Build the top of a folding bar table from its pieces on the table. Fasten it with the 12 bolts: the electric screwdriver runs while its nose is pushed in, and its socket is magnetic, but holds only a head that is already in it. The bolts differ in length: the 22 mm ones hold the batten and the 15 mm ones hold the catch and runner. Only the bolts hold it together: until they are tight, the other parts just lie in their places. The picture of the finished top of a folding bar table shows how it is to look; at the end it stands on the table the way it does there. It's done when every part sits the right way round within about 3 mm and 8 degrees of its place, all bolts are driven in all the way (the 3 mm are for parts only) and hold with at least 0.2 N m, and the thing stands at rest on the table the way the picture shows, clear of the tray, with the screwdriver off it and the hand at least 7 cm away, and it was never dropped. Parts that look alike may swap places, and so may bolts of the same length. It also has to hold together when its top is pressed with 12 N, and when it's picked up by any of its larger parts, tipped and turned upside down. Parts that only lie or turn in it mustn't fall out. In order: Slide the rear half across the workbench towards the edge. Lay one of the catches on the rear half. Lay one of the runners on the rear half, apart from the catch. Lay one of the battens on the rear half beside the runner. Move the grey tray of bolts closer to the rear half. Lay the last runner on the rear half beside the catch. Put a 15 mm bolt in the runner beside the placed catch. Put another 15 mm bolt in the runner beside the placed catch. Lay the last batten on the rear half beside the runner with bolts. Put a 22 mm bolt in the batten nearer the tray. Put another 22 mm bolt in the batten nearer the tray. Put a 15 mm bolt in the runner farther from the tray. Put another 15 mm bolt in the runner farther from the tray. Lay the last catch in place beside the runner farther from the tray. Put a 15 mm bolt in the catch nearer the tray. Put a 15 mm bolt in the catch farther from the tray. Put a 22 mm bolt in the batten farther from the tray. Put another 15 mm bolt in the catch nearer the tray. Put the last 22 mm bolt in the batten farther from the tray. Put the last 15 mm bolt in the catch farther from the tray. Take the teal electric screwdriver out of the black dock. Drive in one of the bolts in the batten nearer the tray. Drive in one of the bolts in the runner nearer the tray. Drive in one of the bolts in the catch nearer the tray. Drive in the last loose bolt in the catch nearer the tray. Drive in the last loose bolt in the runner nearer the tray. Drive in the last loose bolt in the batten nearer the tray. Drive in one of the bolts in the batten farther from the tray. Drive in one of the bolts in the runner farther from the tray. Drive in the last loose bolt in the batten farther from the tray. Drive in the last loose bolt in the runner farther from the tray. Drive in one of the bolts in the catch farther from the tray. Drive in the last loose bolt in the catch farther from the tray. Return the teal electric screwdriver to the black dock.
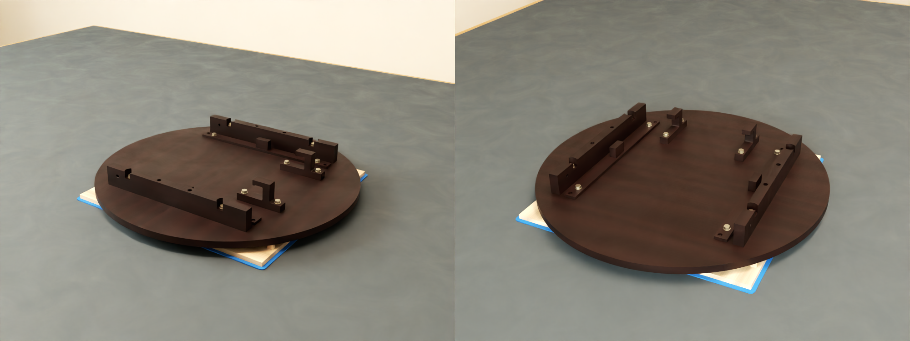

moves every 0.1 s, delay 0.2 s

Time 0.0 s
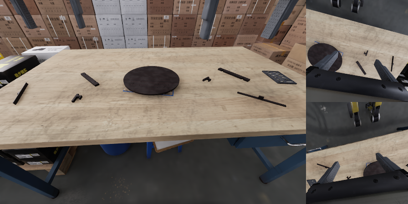C540 R539514312500600500400500495110e596492282 L441514340500600500400500495110e411491282 E497540

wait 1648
L501500500 B500500496
R504500498500501500500 L505500503500501500500 B500500485
R511500495500503500500 L515500507500504500500 B500500468
R519500492500506500500e515500486 L525500511500506500500 B500500451
R522500491500507500500 L529500512500506500500 B500500440
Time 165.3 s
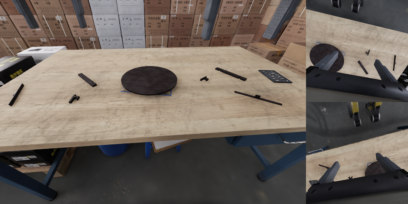C540 R541514311500600500400500497110e598492281 L444514341500600500400500498110e414491284 E497540

R518500491500506500500e515499484 L525500510500505501500 B500500436
R511500494500503500500 L515500506500504500500 B500500439
R503499498 L503500501 B500500447
R494500503500498500500 L492500497501498500500 B500500460
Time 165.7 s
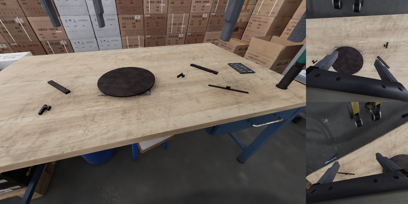C540 R548514308499600500400499506110e603492275 L453514345500600500400500506110e423491288 E497540

R487500507500496500500 L482500494501495500500 B500500477
R481500509500494500500e485499514 L474500490500494500500 B504500492
R479500509500494500500 L472500488500494500500 B515500500
R483501508500495499500 L479501491500495500500 B528500501
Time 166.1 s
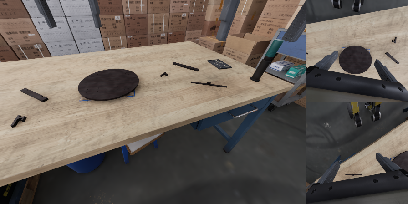C540 R544514310499600500400499500110e600492279 L447514343499600501400499500110e417491286 E497540

R491501506 L489501496 B535500500
L496501499499499500500 B530500500
R499499500500500501500e499504504 L498499499 B515500500
R499499499500499501500 L498499497 B503500504
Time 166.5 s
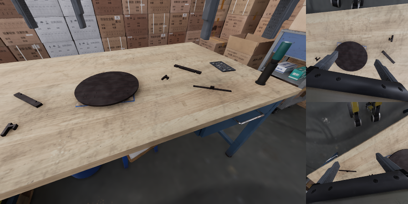C541 R539514312500600500400500496110e596491281 L441514340499600500400499496110e411491282 E497540

R497499499 L496498495501499500500 B498500511
R492500502500498500500 L491500495500497500500 B498500521
R488500504500497499500 L486501494500496500500e488498491 B499500530
R487500505500496499500 L484500491500497500500 B500500539
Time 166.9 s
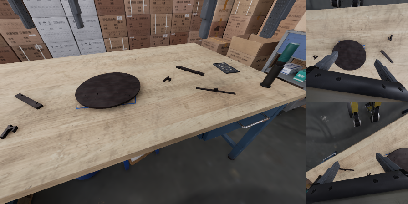C540 R537513313499600500400499494110e594492283 L439513339499600500400499493110e409492282 E497540

R487500505500496500500 L483499490500496499500 B500500547
R487501505500496500500 L484500491500496500500 B500500554
R488500503500496500500 L486500492500497500500e490499490 B501500560
R489500503500497500500 L488500492500497500500 B501500566
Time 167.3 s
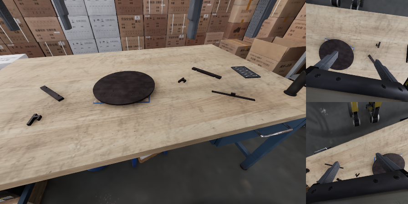C540 R532514315500600500401500488110e590491286 L432514335500600501401500488110e403492277 E497540

R490500503500497500500 L489500493500497500500 B500500571
R491500502501497500500 L489500493500497500500 B500500575
R493500501 L491500493e495498493 B500500579
R494500502500498500500 L493500495499498500500 B500500581
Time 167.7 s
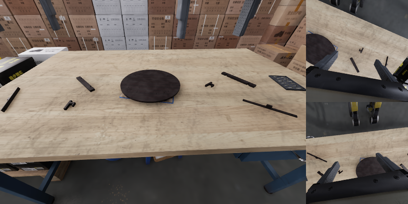C540 R528514316500600500401500483110e586490288 L427514332500600501401500483110e399492274 E497540

R495499501 L495499496 B500500581
L497499498 B500500581
B500500580
B500500578
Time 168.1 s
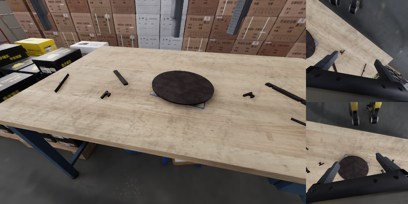C540 R526513317500600500402500482110e584490288 L424513330500600500402500481110e398491272 E497540

R502501500 L502500502 B500500575
R504501499500501501500 L504500503500501500500 B500500571
R505500499500502501500 L507500504500502500500 B500500566
R507499498500502500500 L508500505500502500500 B500500560
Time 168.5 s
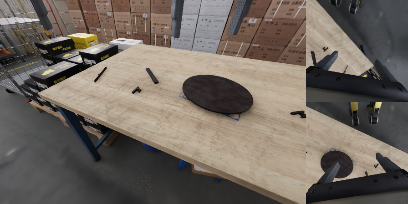C540 R526513317500600500402500482110e585490288 L425513331500600500402500482110e399491272 E497540

R508500498500502500500 L509500506500502500500 B500500553
R510500497500503500500 L512500507500503500500 B500500546
R511500497500503500500 L513500508500503500500 B500500538
R512500496500503500500 L514500509500503500500 B500500529
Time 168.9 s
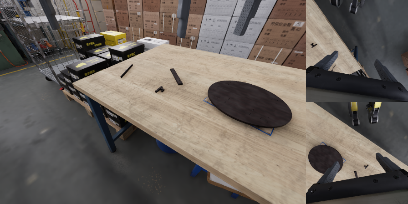C540 R530513316500600500401500486110e588491287 L429513333500600500401500486110e402491275 E497540

R513500496500504500500e511499492 L515500509500504501500e511502511 B500500520
R514500496500504500500 L517500509500504501500 B500500511
R513500495500504500500 L516500509500504500500
R512500495500504500500 L515500508500504500500
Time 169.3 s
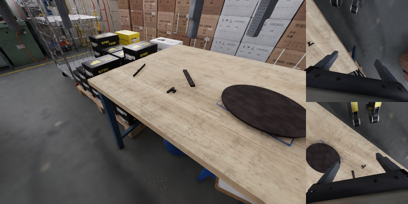C540 R535513314500600500400500491110e593491284 L436514337499600500400499491110e407491280 E497540

R509500497 L511500506
R504500498500501500500 L505500503501501500500
L501501501
L500500500
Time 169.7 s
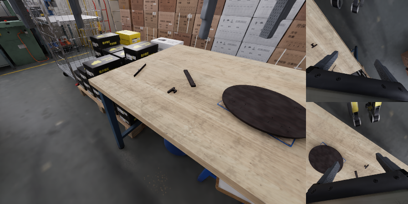C540 R539514312499600500400499495110e596492282 L440513340499600500400499495110e411491282 E497540

R501500500
hold
L500500500
hold
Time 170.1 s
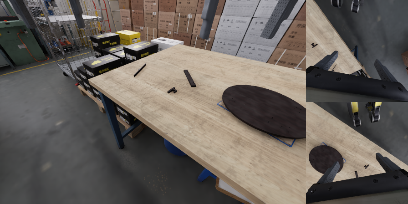C540 R539514312499600500400499495110e596492282 L441514340500600501400500495110e411491282 E497540

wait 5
E490500
E466500
E433499
E402499
E383499
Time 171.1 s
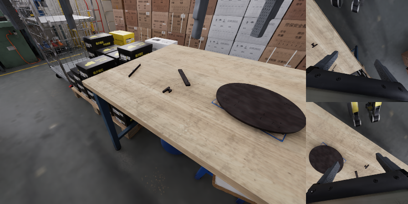C540 R529514316499600500401500483110e589492293 L428514332499600501401500483110e406491271 E490540

E381499
E397499
E429499
hold
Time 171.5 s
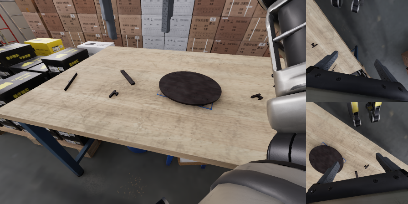C540 R484514320500600500421500439110e548492328 L388514286499600500421500439110e397491222 E462540

hold
hold
hold
hold
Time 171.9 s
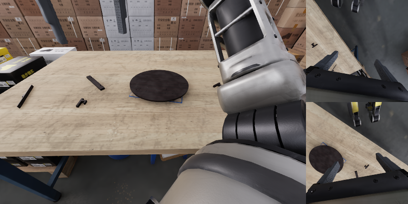C540 R473514317500600500430499429110e535492333 L382514271499600500430500429110e399491208 E454540

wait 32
R500498501
R501495503e502495497
R503491508501501500500e507490494
R505489515502503500500e510488492
R508492527503505500500e513492494
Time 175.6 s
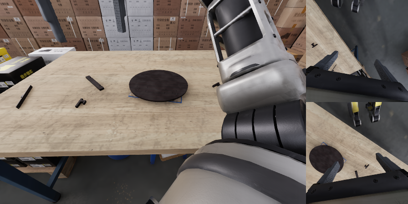C540 R473512318500600500430500429110e536490332 L382514271499600500430500429110e399491208 E454540

R511498537503506500460e515497497
R513504543504507501500e519499498
R515508546505507501500e520500498
R516510547505507501500
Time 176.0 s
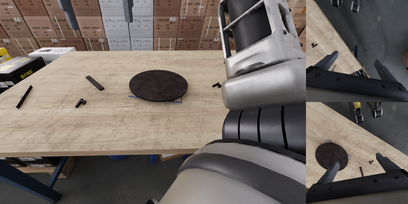C540 R477510331500600504424502434087e542488330 L381514271499600500430500429110e399491208 E454540

R515512548505508501500
R513514549505508501500
R512514549506508501500e507509505
R512513550506508501500
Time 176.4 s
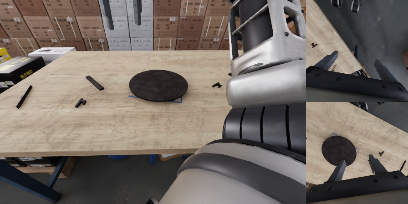C540 R484515351499599511417505444070e548492332 L382514271499600500430500429110e399491208 E454540

R513512550505508501500
R513514548505508501500
R513515546505508502500
R513516545506508502500
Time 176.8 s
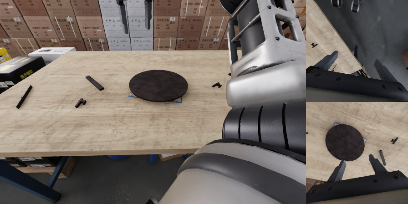C540 R489520373499598518411508455070e549496334 L382514271499600500430500429110e399491208 E454540

R513517545506508502500e499507504
R514519545505507502500
R514520545505507502500
R514522545505508503500
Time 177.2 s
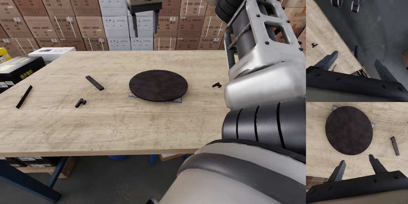C540 R496528393499597525406508466070e549500337 L382514271499600500430500429110e399491208 E454540

R512523544506508503500
R511525541506507503500
R510529539505507503500
R509532537505507503500
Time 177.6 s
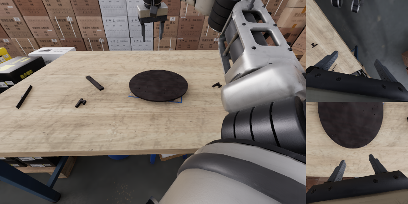C540 R502537412499595532403507478070e545505340 L382514271499600500430500429110e399491208 E454540

R507534534505507503500
R506537528506507503500
R506540522505507504500
R505540516504506504500
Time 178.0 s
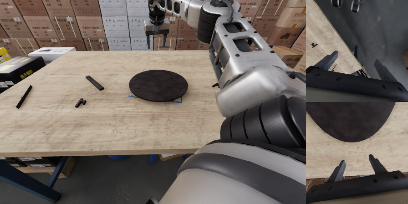C540 R507552427500592539401504489070e540513343 L382514271499600500430500429110e399491208 E454540

R502538511504505503500
R500532505503504502500
R500526502
R500519501501501501500
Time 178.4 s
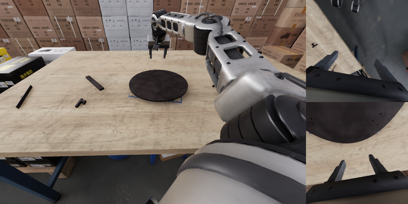C540 R509568433499590544400501497070e541521344 L382514271499600500430500429110e399491208 E454540

R499512500
R499506500
hold
hold
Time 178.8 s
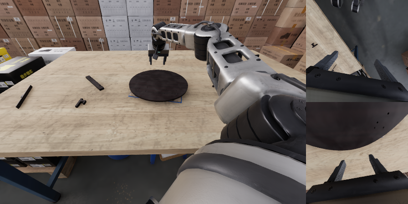C540 R509576433499589546400499499070e542523344 L382514271499600500430500429110e399491208 E454540

hold
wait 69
R500502500
R500504501
R500508502
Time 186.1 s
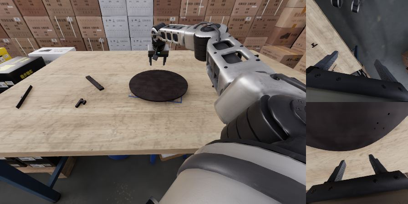C540 R509576433499589546400499499070e542523344 L382514271499600500430500429110e399491208 E454540

R500511502
R499513502
R499512502
R500511500
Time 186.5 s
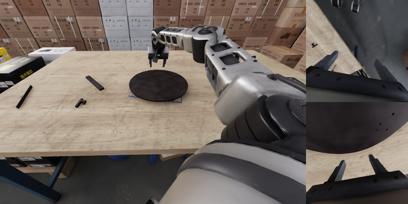C540 R508580434499589546400499499070e540526345 L382514271499600500430500429110e399491208 E454540

R501508499
R501506497
R500504496
R500502496e504495499
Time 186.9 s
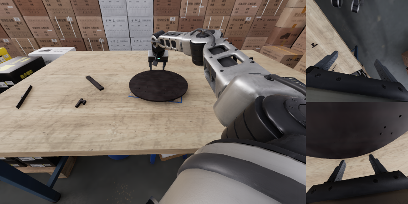C540 R508584434499589545400499499070e541527345 L382514271499600500430500429110e399491208 E454540

R500501495
R500500493
R501500491
R501501486499500499500
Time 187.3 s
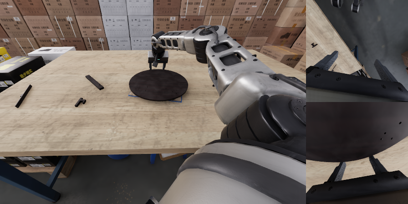C540 R508584432499589546400499499070e544524344 L381513271499600500430500429110e399490208 E454540

R501502480
R502503477
R502504476
R502504475
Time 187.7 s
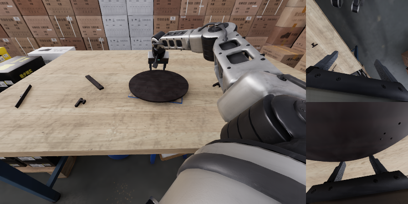C540 R509583428499588548400499500071e550522343 L382513271499600500430500429110e399490208 E454540

R502504474
R501504474e518504497
R500504474
R500504474
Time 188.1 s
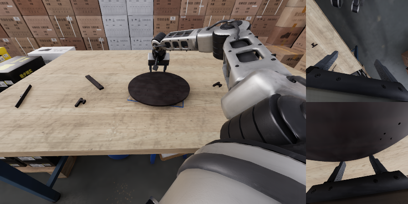C540 R509584421499587548400499500071e557523342 L382514271499600500430499429110e399491208 E454540

R500504474
R500504474
R499504474
R499504474
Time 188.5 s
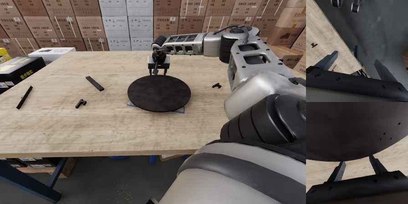C540 R509585415499587549400499500071e562524340 L381515271499600500430499429110e399491207 E454540

R499504473
R499504473
R499504473
R499504474
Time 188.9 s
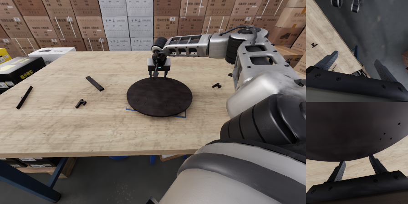C540 R509585408500587549400500500071e566525339 L382515271499600500430499429110e399491207 E454540

R499504473
R499505472
R499505472
R499504473
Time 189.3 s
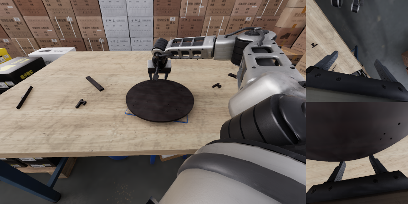C540 R509585401500587549400500500071e570526337 L382515271499600500430499429110e399491207 E454540

R499504473
R499503474
R499503474
R499504474
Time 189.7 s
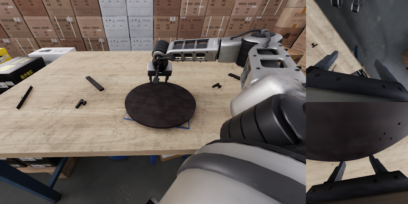C540 R509585395500587549400500500071e573526335 L382515271499600500430499429110e399491207 E454540

R499504474
R499504475
R499505477
R499504481
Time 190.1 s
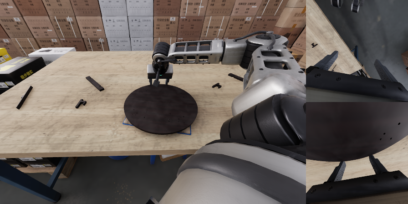C540 R509585389500587549400500500071e575527334 L382515271499600500430499429110e399491207 E454540

R499504484
hold
R499505488
hold
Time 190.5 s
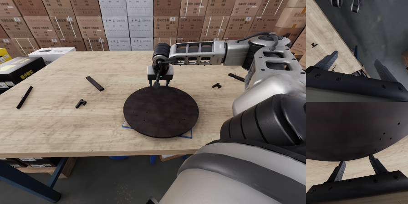C540 R509585386500587549400500500071e576528334 L382515271499600500430499429110e399491208 E454540

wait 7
R499505491
R499505492
R499505495
R499504498
R499504501
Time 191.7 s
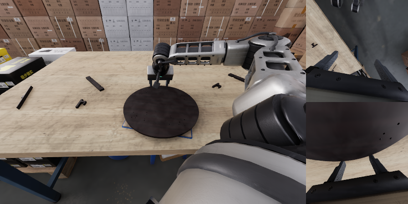C540 R509585386500588548400500500071e576528334 L381515271499600500430500429110e398491208 E454540

R500502504
R501497504
R500491504
R500486502
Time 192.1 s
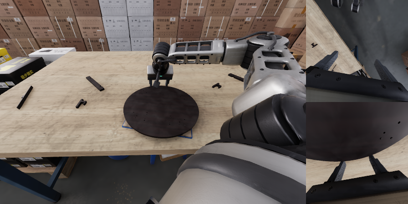C540 R509585387500589545400500499070e575527334 L382515271499600500430500429110e399491208 E454540

R499486500
R500489499
R500493500
hold
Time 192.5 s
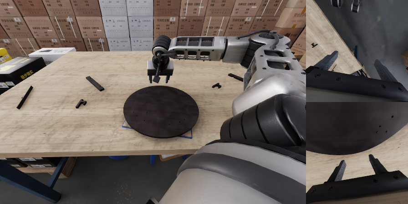C540 R509579388500589545400500499070e575527334 L382515271499600500430500429110e399491208 E454540

hold
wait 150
R499498500
R499495500
R497490498499501502500
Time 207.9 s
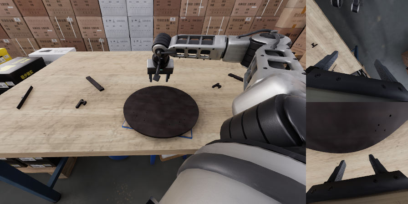C540 R509579388500589545400500499070e575526334 L382515271499600500430500429110e399491208 E454540

R493486495498504505500
R486485493498507508500
R479488492497510511500
R474492491495511513465
